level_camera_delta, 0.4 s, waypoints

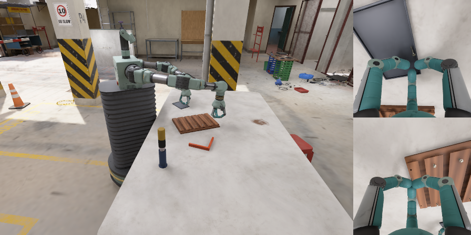R 300 640 1211, -1 100 2, -90 -1 44, 1, tips 0 -9 132, 8 4 130, -6 3 130. L 84 686 1562, 0 100 0, 63 0 78, 12, tips 0 14 133, 12 -7 133, -12 -7 132. Base. Camera 702, 0 47 88, 100 0 0

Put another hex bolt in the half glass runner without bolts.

R504514491498500499499t500500500i496497497m504501498 L500500500500500500501t500499500i500500500m500500500 B500500500
